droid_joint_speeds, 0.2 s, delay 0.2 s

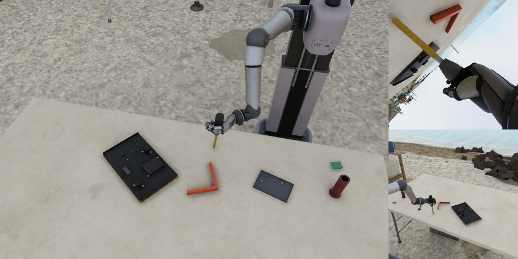R joints 101 29 14 83 28 78 -112, 553 -436 159, -2 -99 -11, 100 -1 -2, 7, tips 13 27 105, 18 48 105, 3 45 106, -10 49 102. Torso joints 815. Base. Camera 1401 -297 1125, -64 -15 -76, -22 98 -1

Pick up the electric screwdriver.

[0.00, 0.00, 0.00, 0.00, 0.00, 0.00, 0.00, 1.00, 0.018, 0.106, -0.070, -0.003, -0.065, -0.035, 0.003, -0.034, -0.019, 0.000, 0.000, 0.000, 0.000, 0.000, 0.000, 0.00]
